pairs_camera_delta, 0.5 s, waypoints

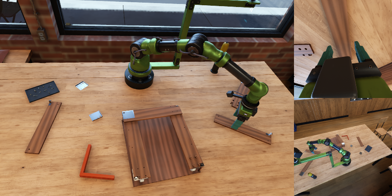R 438 111 943, -9 66 74, -42 65 -63, 72. Camera 778, 8 -67 -74

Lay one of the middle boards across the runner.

position x=+0 y=+20 z=+21
